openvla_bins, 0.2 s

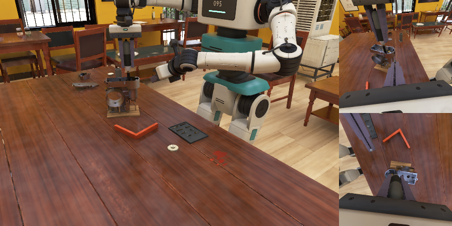R -183 -213 1143, 0 89 45, -98 8 -16, 30. L -62 -143 1093, -50 14 86, 79 -33 51, 3. Base. Camera 553, 1 -90 -44

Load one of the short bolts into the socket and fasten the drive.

128 128 128 128 128 128 1 123 122 129 127 126 140 0 128 128 128
